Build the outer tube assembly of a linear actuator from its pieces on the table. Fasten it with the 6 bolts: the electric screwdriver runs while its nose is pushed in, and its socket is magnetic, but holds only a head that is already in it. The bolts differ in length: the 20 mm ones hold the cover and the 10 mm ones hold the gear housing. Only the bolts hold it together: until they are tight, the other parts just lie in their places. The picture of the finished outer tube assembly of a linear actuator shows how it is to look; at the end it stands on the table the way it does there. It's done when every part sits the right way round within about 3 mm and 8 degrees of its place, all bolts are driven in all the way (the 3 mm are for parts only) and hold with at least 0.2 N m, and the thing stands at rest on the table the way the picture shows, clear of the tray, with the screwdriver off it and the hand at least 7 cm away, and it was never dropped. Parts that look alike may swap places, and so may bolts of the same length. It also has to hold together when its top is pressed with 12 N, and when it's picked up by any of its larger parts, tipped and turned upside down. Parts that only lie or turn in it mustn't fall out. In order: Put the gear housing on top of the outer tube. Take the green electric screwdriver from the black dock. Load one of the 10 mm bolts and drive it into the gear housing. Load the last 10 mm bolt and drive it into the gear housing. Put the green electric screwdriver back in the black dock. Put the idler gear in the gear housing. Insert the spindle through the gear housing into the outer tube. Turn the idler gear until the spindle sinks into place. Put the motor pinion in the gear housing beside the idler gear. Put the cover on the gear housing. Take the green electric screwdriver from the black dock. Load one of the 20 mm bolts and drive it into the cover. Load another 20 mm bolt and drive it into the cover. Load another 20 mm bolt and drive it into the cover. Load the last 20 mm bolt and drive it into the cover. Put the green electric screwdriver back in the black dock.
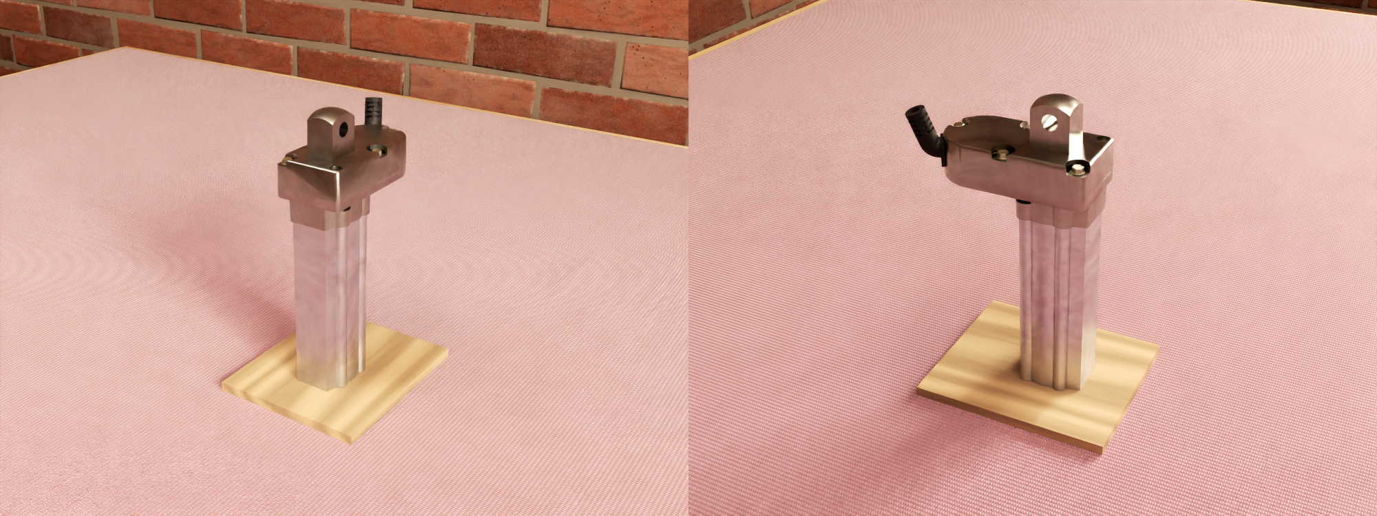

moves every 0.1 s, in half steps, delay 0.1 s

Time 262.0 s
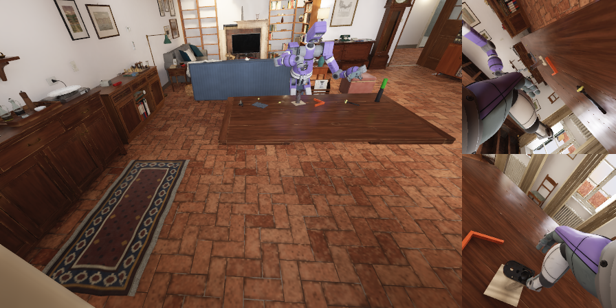C536 R669651735498600496514496401068t515505624i524588625m506588625r490540566e624616823 L811658757476514404596486474080t515500624i521406626m504405625r488405622e815669856

B506529500
B507532500
B508535500
B508536500
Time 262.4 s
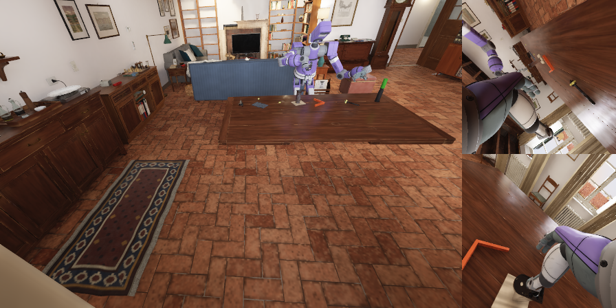C536 R680651731499600496514496401068t515505624i524588625m506588625r490540566e636616819 L822658753476514404596486474080t515500624i521406626m504405625r488405622e827669853

B508537500
B508538499
B508537499
B508537500
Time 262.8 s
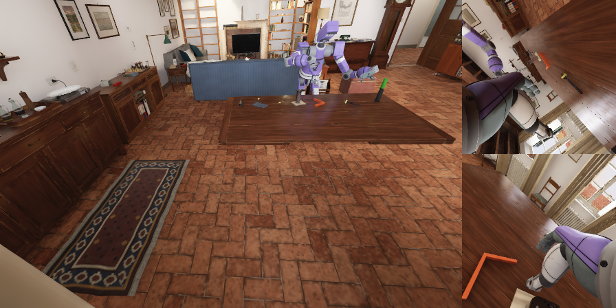C536 R696651727498600496514496401068t515505624i524588625m506588625r490540566e652616815 L838658748476514404596486474080t515500624i521406626m504405625r488405622e842669848

B508536500
B508534500
B507531500
B506528500
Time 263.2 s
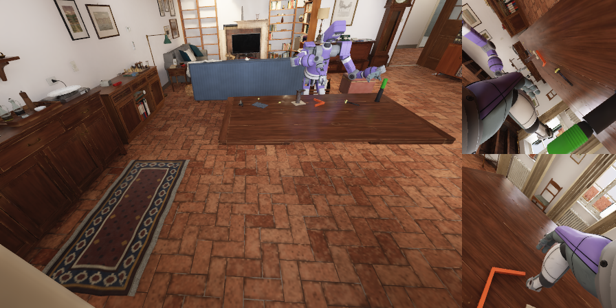C536 R711651722498600496514496401068t515505624i524588625m506588625r490540566e667616810 L853658744476514404596487474080t515501624i521406626m504405625r488405622e857669843

B505524500
B504520500
B504516500
B503511500
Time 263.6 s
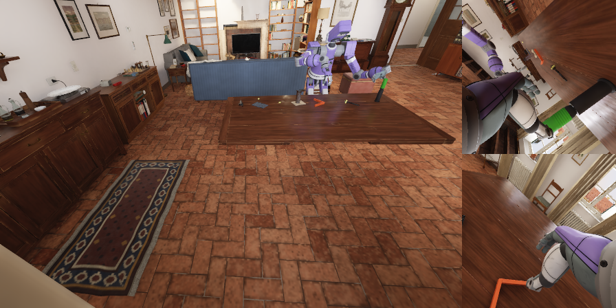C536 R720651719498600496514496401068t515505624i524588625m506588625r490540566e677616807 L863658741476514404596487474080t515500624i521406626m504405625r488405622e868669840

B501507500
hold
hold
hold
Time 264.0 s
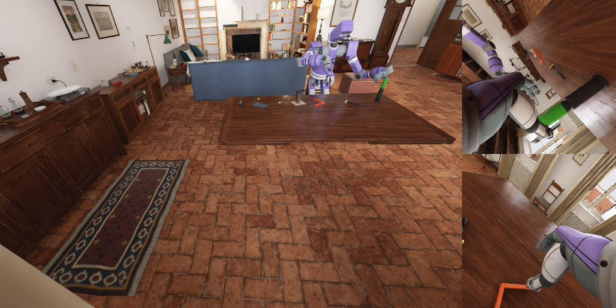C536 R725651718498600496514496401068t515505624i524588625m506588625r490540566e681616806 L867658739476514404596487474080t515500624i521406626m504405625r488405622e871669839

hold
hold
hold
hold
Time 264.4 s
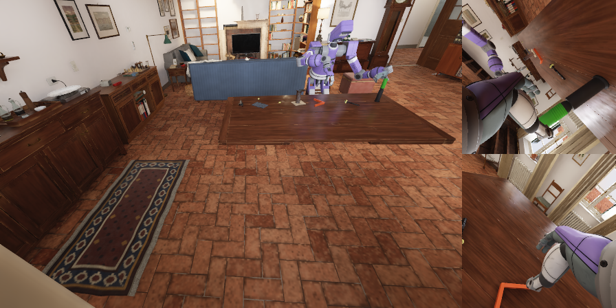C536 R725651718498600496514496401068t515505624i524588625m506588625r490540566e680616806 L867658740476514404596486474080t515500624i521406626m504405625r488405622e871669839

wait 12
L498508492
L496516482
L493520477
L493520477
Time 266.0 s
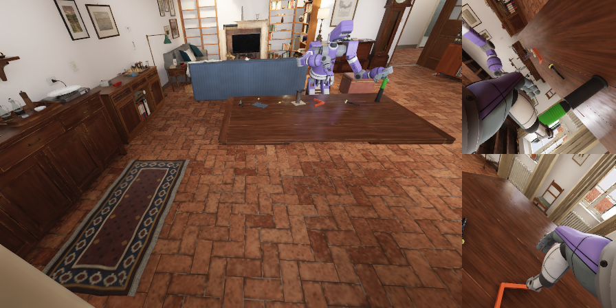C536 R725651718498600496514496401068t515505624i524588625m506588625r490540566e680616806 L866659738476514404596486474080t515500624i521406626m504405625r488405622e870669838

L495514485
L497506495
hold
hold
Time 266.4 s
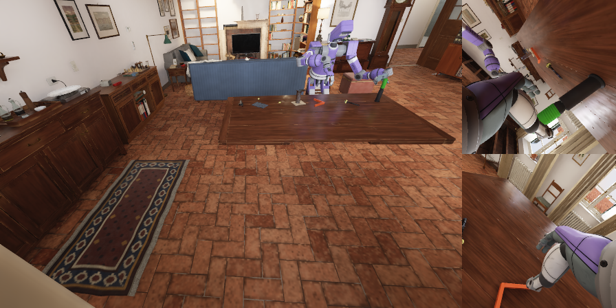C536 R725651718498600496514496401068t515505624i524588625m506588625r490540566e680616806 L865662735476514404596487474080t515500624i521406626m504405625r488405622e869669836

hold
L500500500501500502500
hold
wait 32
L498500487
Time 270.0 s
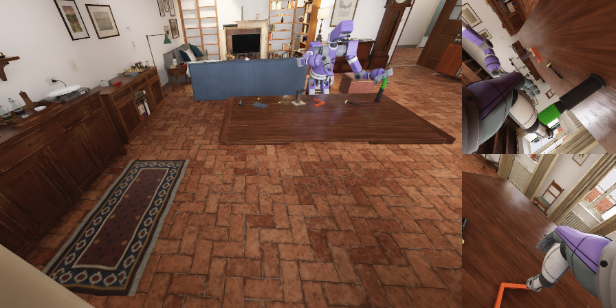C536 R725651718498600496514496401068t515505624i524588625m506588625r490540566e680616806 L865662735476514404596487474080t515500624i521406626m504405625r488405622e869669836

L494502470
L486504444499500498500
L478508424
L477508418
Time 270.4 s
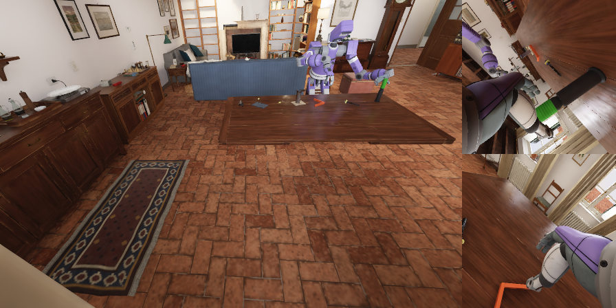C536 R725651718498600496514496401068t515505624i524588625m506588625r490540566e680616806 L863663726476514404596487474080t515500624i521406626m504405625r488405622e869667830

L479508426
L483508444502498499500
L489506459
L492506466
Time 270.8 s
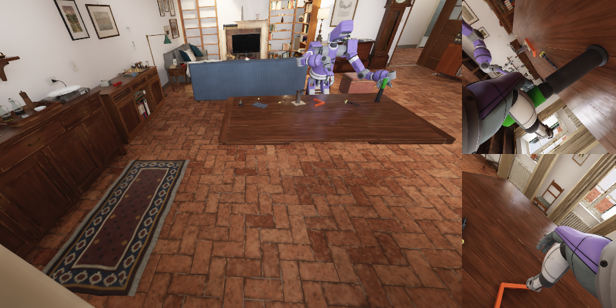C536 R725651718498600496514496401068t515505624i524588625m506588625r490540566e680616806 L859665711476514404596487474080t515500624i521406626m504405625r488405622e866662817

L491506469
L494502479
L497500490
hold
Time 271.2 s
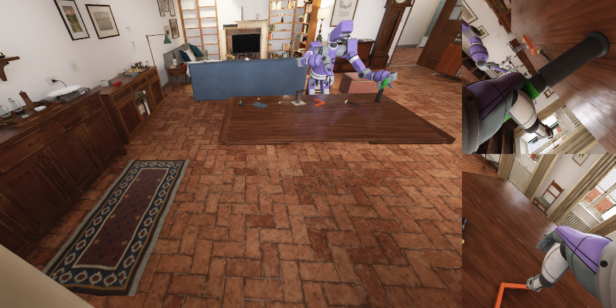C536 R725651718498600496514496401068t515505624i524588625m506588625r490540566e680616806 L858666706476515404596487474080t515500624i521406626m504405625r488405622e864659811

hold
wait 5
Lt500501500i499498500m500505499r500501500
Lt500505500i498495500m500523493r500517498
Lt500508499i496491499m501544473r501542483
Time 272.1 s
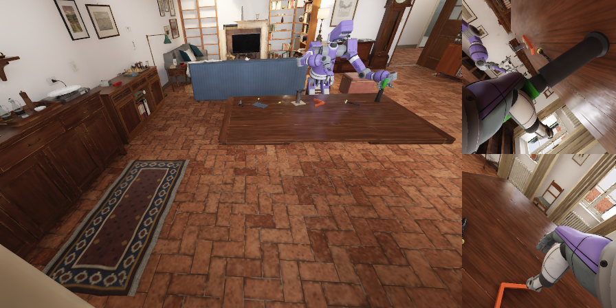C536 R725651718498600496514496401068t515505624i524588625m506588625r490540566e680616806 L858666706476515404596486474080t515501624i520405626m504409625r488406622e864659811

Lt500510499i495491498m502543456r502551459
Lm502526462r502534452
Lm501508479r502513463
Lm500502493r501502483
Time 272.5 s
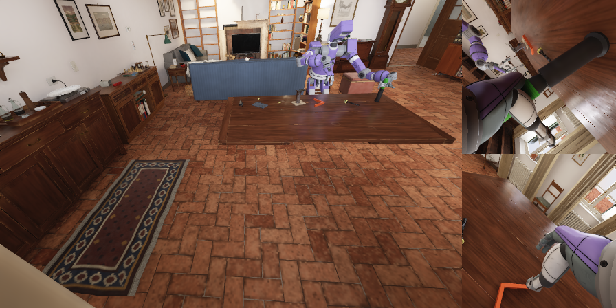C536 R725651718498600496514496401068t515505624i524588625m506588625r490540566e680616806 L858666706476515404596486474071t515512623i515395624m506456581r490459578e864659811

Lm500501497r500500490
Lm500501496r500499490
Lm500500496r500498491
Lm500500495r500498490
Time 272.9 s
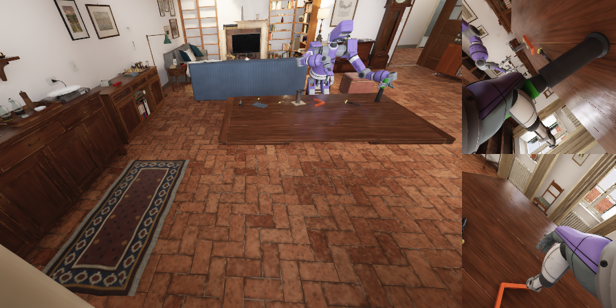C536 R724651718498600496514496401068t515505624i524588625m506588625r490540566e680616806 L858666706476515404596487474071t515512623i515395624m506458578r490461574e864659811

Lr500497489
Lm501499495r500497488
Lt500491502i500511502m500498496r500498491
Lt500485502i500516502m500498497r500498492
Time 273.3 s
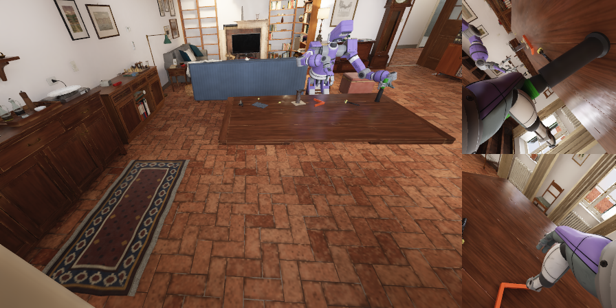C536 R724651718498600496514496401068t515505624i524588625m506588625r490540566e680616806 L858666706476515404596487474070t515512623i515395624m506458577r490461573e864659811

Lt500485501i500516501m500499497r500499493
Lt500490500i500512500m500499497
Lt500492499i500511500
Lt500489500i500512500
